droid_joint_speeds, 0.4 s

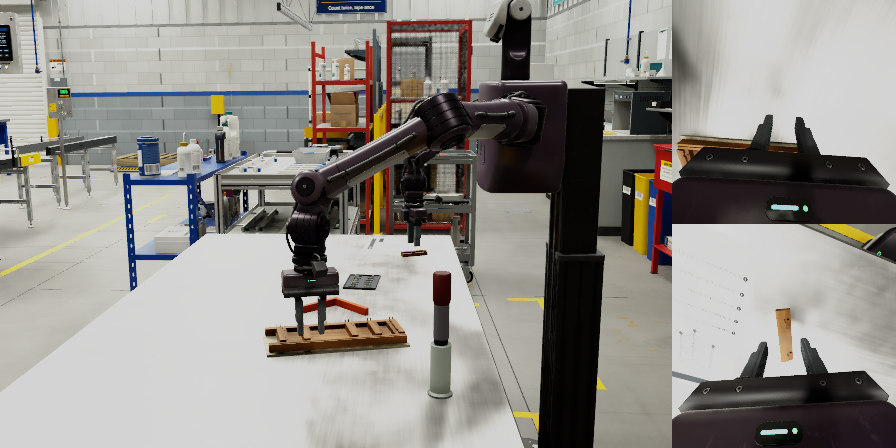R joints 83 97 -116 90 -56 1 61, 289 -576 810, 0 0 -100, -38 93 0, 46. L joints 98 54 -131 65 -59 18 -150, 520 482 856, 0 0 -100, 97 26 0, 31. Torso joints 757. Base. Camera 347 1858 1336, 8 -98 -19, -100 -8 -1

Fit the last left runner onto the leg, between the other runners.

[-0.13, -0.13, -0.12, -0.09, 0.25, 0.05, 0.06, 0.58, 0.00, 0.00, 0.00, 0.00, 0.00, 0.00, 0.00, 0.72, 0.000, 0.000, 0.000, 0.000]
